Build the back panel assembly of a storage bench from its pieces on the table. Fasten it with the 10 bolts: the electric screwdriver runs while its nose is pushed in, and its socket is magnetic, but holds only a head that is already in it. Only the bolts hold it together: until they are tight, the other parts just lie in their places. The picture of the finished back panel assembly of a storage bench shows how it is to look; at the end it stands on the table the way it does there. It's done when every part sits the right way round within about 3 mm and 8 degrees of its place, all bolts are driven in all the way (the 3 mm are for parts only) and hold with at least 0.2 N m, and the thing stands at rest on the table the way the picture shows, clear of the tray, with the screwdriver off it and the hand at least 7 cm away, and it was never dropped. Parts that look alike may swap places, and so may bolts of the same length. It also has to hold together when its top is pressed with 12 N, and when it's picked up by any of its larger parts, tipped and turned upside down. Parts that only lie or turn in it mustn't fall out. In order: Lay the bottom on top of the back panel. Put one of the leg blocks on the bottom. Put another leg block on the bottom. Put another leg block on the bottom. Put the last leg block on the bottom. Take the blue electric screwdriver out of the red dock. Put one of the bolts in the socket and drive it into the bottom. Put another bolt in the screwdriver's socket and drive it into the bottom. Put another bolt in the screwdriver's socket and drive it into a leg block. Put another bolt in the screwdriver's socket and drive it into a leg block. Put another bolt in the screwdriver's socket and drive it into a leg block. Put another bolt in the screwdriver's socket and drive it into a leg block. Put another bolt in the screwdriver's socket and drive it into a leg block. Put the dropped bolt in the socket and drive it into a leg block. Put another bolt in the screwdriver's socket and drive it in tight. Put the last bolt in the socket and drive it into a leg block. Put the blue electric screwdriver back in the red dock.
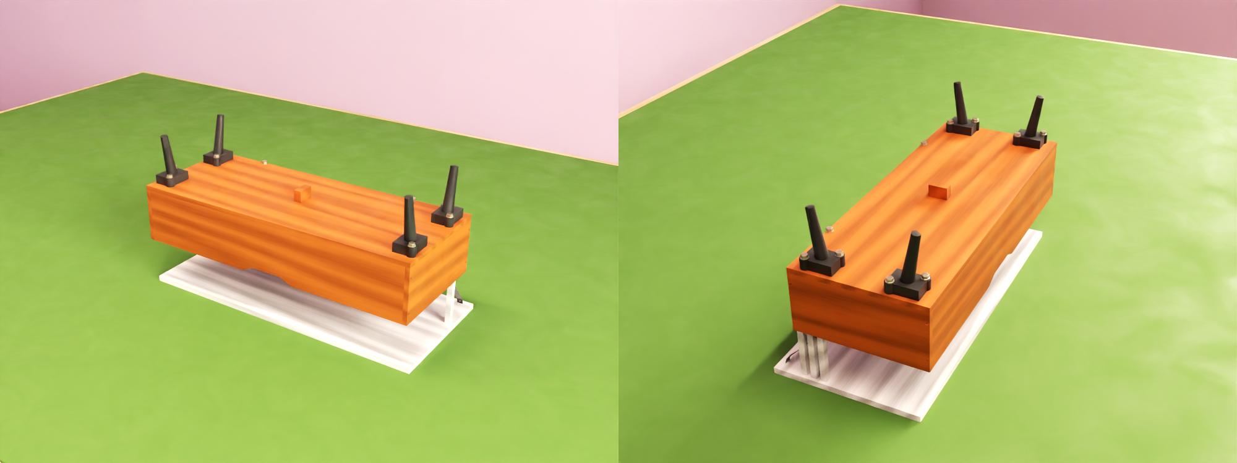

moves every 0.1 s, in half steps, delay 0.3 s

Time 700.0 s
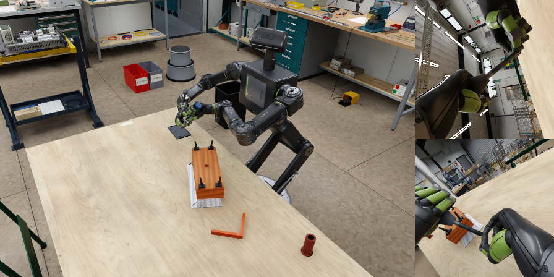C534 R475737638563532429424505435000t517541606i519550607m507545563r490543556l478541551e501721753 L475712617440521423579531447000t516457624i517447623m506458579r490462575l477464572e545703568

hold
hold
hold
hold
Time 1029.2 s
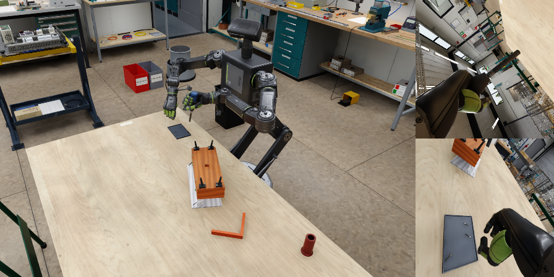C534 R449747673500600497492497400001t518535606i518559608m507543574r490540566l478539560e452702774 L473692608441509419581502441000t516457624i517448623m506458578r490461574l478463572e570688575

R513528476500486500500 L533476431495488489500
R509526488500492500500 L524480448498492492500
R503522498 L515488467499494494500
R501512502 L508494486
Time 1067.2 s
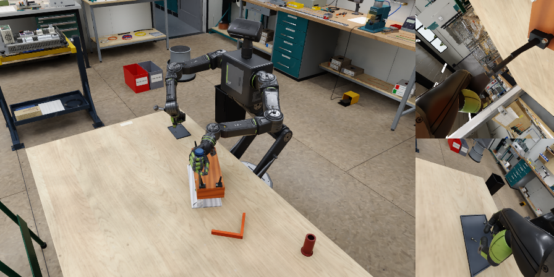C534 R453758670501600503521497598001t518535606i519559608m506544574r490540566l479539559e450685712 L497704498531513406594484529000t516457624i517448623m506458577r490461574l478463571e576687574

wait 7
Lt502485494
hold
hold
hold
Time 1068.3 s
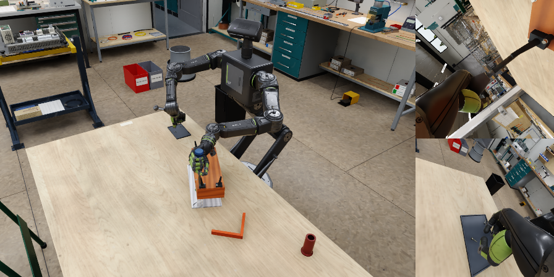C534 R453758670501600503521497598001t518535606i519559608m506544574r490540566l479539559e450685712 L497704498531513406594484529000t516457624i517448623m506458577r490461574l478463571e576687574

hold
hold
hold
hold
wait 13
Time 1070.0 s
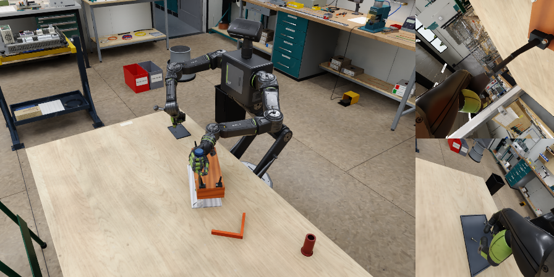C534 R453758670501600503521497598001t518535606i519559608m506544574r490540566l479539559e450685712 L497704498531513406594484529000t516457624i517448623m506458577r490461574l478463571e576687574

hold
hold
hold
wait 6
L501490502
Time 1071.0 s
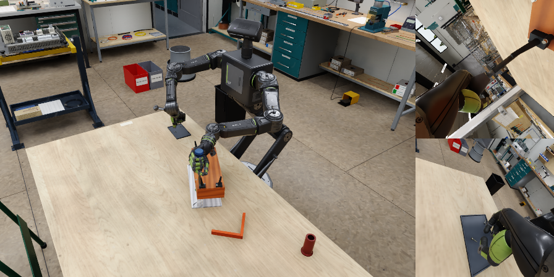C534 R453758670501600503521497598001t518535606i519559608m506544574r490540566l479539559e450685712 L497704498531513406594484529000t516457624i517448623m506458577r490461574l478463571e576687574

L499478494
L491466477
L480460451
L475456440
L481454453
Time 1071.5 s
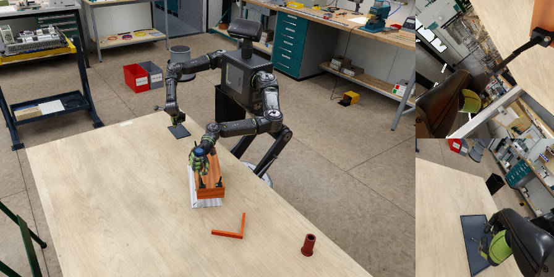C534 R453758670501600503521497598001t518535606i519559608m506544574r490540566l479539559e450685712 L497703497531513406594484529000t516457624i517448623m506458577r490461574l478463571e575686574

L494462487
L513486537e527494495
L525510564
L523520556
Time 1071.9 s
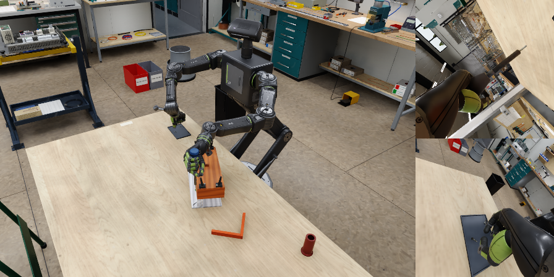C534 R453758670501600503521496598001t518535606i519559608m506544574r490540566l479539559e450685712 L492695486532513406594483530000t516457624i517448623m506458577r490461574l478463571e565683575

L514526538
L506530522
L504532514
L505528509
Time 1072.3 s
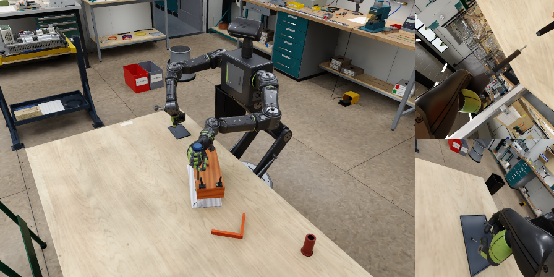C534 R453758670501600503521497598001t518535606i519559608m506544574r490540566l479539559e450685712 L496695495531513406594484529000t516457624i517448623m506458577r490461574l478463571e574683574

L504520507
L503506505
hold
L500496504
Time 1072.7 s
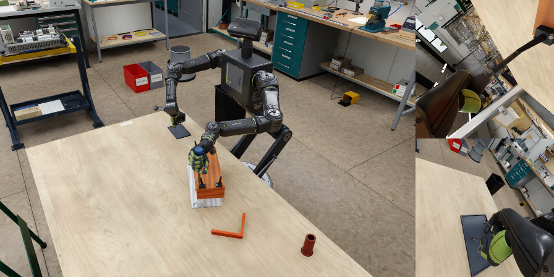C534 R453758670501600503521496598001t518535606i519559608m506544574r490540566l479539559e450685712 L497704498531513406594484529000t516457624i517448623m506458577r490461574l478463571e576687574

hold
hold
hold
hold
hold
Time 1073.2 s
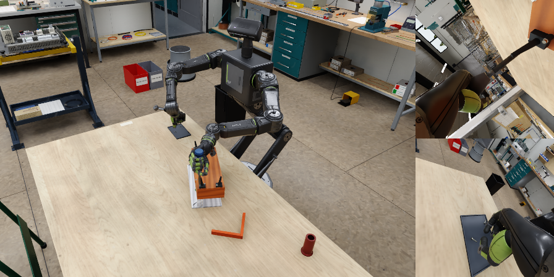C534 R453758670501600503521497598001t518535606i519559608m506544574r490540566l479539559e450685712 L497705498531513406594484529000t516457624i517448623m506458577r490461574l478463571e576687574

hold
hold
hold
hold
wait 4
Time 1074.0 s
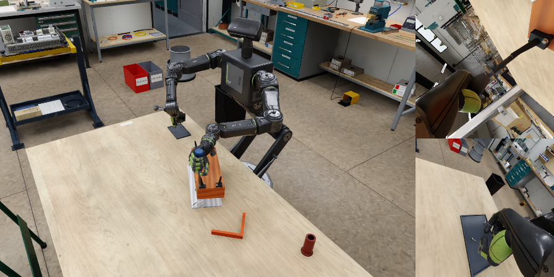C534 R453758670501600503521497598001t518535606i519559608m506544574r490540566l479539559e450685712 L497704498531513406594484529000t516457624i517448623m506458577r490461574l478463571e576687574

hold
hold
hold
hold
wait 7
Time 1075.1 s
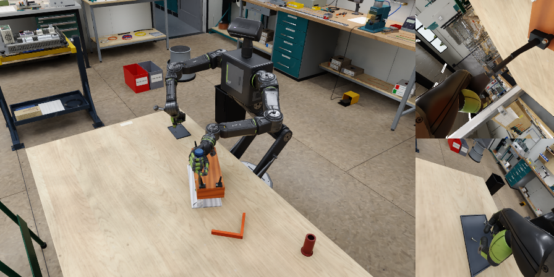C534 R453758670501600503521497598001t518535606i519559608m506544574r490540566l479539559e450685712 L497704498531513406594484529000t516457624i517448623m506458577r490461574l478463571e576687574

hold
hold
hold
hold
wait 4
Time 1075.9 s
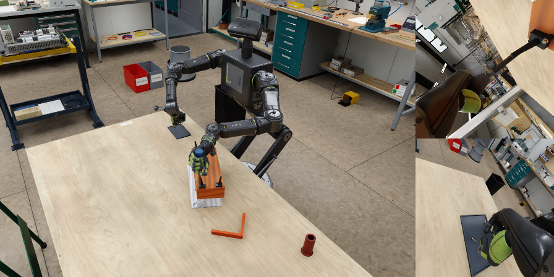C534 R453758670501600503521497598001t518535606i519559608m506544574r490540566l479539559e450685712 L497704498531513406594484529000t516457624i517448623m506458577r490461574l478463571e576687574

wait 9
L499486498
L495472489
L488462465
L478460441
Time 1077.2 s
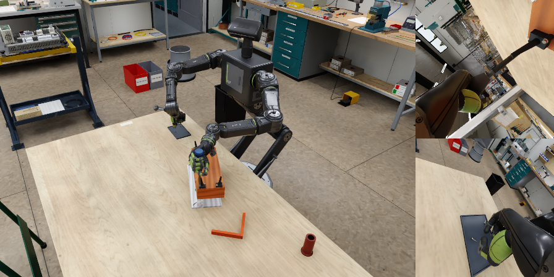C534 R453758670501600503521497598001t518535606i519559608m506544574r490540566l479539559e450685712 L497704498531513406594484529000t516457624i517448623m506458577r490461574l478463571e576687574

L480458444
L487452463
L502468508e503484498
Re501502497 L521496558
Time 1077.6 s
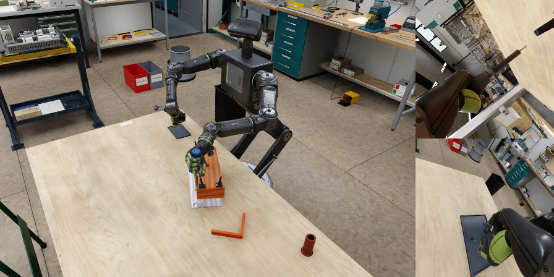C534 R453758670501600503521497598001t518535606i519559608m506544574r490540566l479539559e450685712 L493697488532513406594483530000t516457624i517448623m506458577r490461574l478463571e569685575

L528516569
L521516553
L511528533
L502532515
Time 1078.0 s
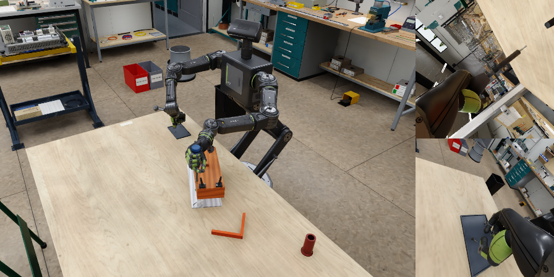C534 R453757670501600503521497598001t518535606i519559608m506544574r490540566l479539559e449686712 L495694492531513406594484529000t516457624i517448623m506458577r490462574l478463571e570682574

L501532506
L501526506
L501512506
L501502506
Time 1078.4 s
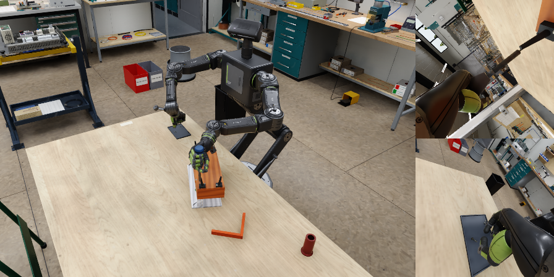C534 R453758670501600503521497598001t518535606i519559608m506544574r490540566l479539559e450685712 L497701498531513406594484529000t516457624i517448623m506458577r490462574l478463571e576684574

hold
hold
hold
hold
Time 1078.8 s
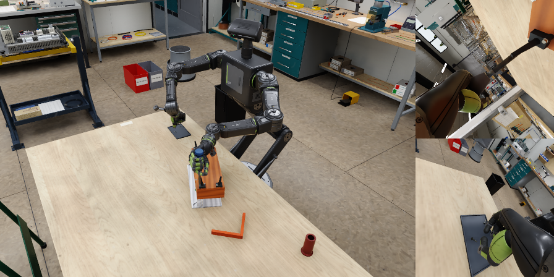C534 R453758670501600503521497598001t518535606i519559608m506544574r490540566l479539559e450685712 L497705498531513406594484529000t516457624i517448623m506458577r490462574l478463571e576686574

hold
hold
hold
hold
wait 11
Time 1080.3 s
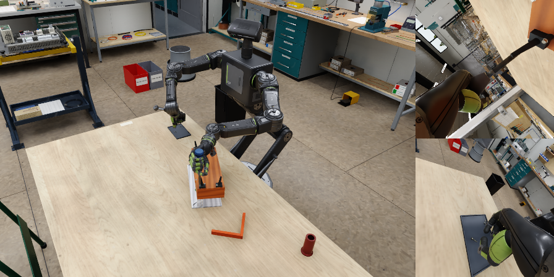C534 R453758670501600503521497598001t518535606i519559608m506544574r490540566l479539559e450685712 L497704498531513406594484529000t516457624i517448623m506458577r490462574l478463571e576686574

hold
hold
hold
hold
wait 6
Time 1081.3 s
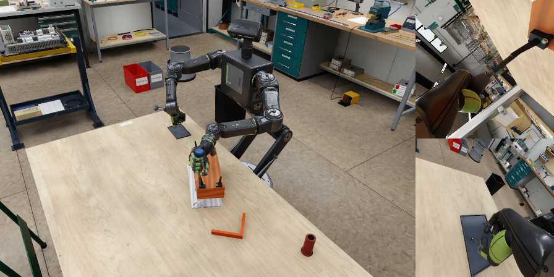C534 R453758670501600503521497598001t518535606i519559608m506544574r490540566l479539559e450685712 L497704498531513406594484529000t516457624i517448623m506458577r490462574l478463571e576686574

hold
hold
hold
hold
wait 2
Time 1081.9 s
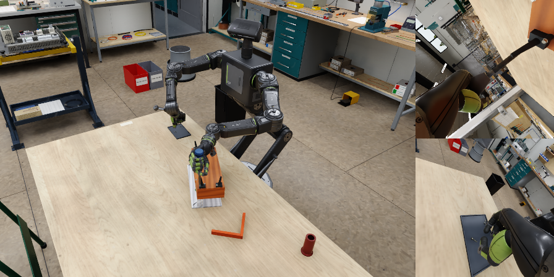C534 R453758670501600503521497598001t518535606i519559608m506544574r490540566l479539559e450685712 L497704498531513406594484529000t516457624i517448623m506458577r490462574l478463571e576686574

hold
hold
hold
hold
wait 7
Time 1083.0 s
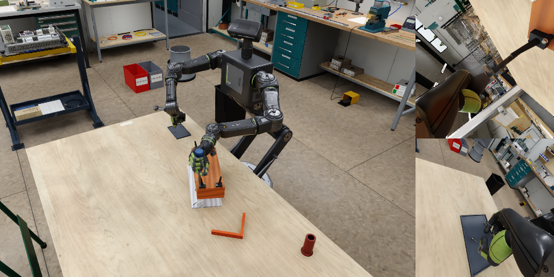C534 R453758670501600503521497598001t518535606i519559608m506544574r490540566l479539559e450685712 L497704498531513406594484529000t516457624i517448623m506458577r490462574l478463571e576686574

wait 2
L501486502
L501470502
L499456503
L498448501
L501438502
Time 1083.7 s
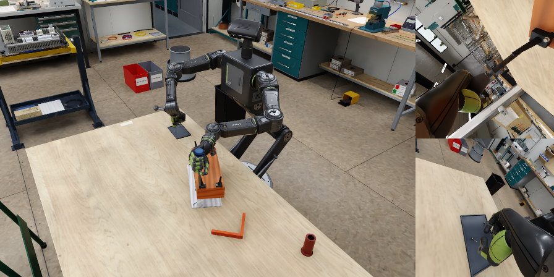C534 R453758670501600503521497598001t518535606i519559608m506544574r490540566l479539559e450685712 L497702498531513406594484529000t516457624i517448623m506458577r490462574l478463571e576685574

L510428505
L531430516498500501500
L555444530497500502500
L575468539495500503500
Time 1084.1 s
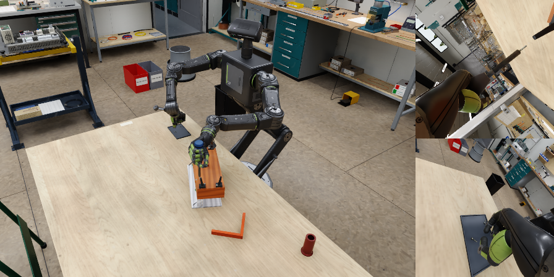C534 R453758670501600503521497598001t518535606i519559608m506544574r490540566l479539559e450685712 L497692498531513406594484529000t516457624i517448623m506458577r490462574l478463571e576682574

L583496543495498503500
L578524539497498502500
L561546531497500502500e567502513
L541558522
